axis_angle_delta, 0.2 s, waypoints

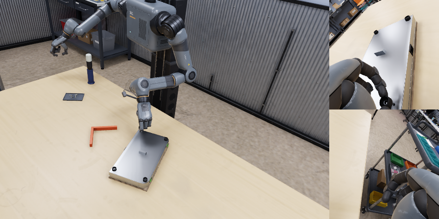R 449 -470 133, 0 0 -100, 97 -24 0, 15, tips 17 25 107, 26 68 109, 6 43 75, -13 41 67. L 366 406 57, 1 1 -100, -36 -93 -2, 6, tips 18 -30 107, 25 -59 109, 6 -45 65, -13 -42 58. Base. Camera 923 1168 848, -55 -60 -57, -77 63 9

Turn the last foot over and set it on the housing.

right position: 0.0 0.0 0.0; gripper: 1.5; thumb: 0.0 0.0 0.0; index: 0.0 0.0 0.0; middle: 0.0 0.0 0.0; ring: 0.0 0.0 0.0
left position: 0.4 0.2 -1.0; gripper: 0.0; thumb: 0.1 -0.3 -0.1; index: 0.0 0.3 -0.2; middle: 0.0 0.0 0.0; ring: 0.0 0.1 0.1
base: 0.0 0.0 0.0
